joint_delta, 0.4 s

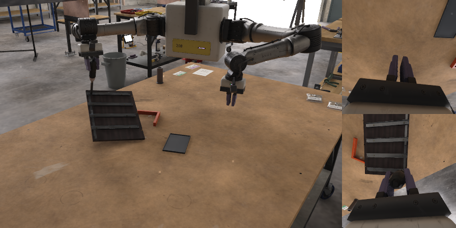R joints 81 57 -68 103 89 -96 -6, 528 -316 292, 11 11 -99, 77 -64 1, 27. L joints 103 61 -114 122 89 -76 60, 430 290 189, 0 0 -100, 0 -100 0, 10. Torso joints 310. Base. Camera 1660 472 705, -85 -31 -43, -35 94 2

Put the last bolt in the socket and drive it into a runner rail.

R500501503499503502499473 L500499500499500500500501 B500500500
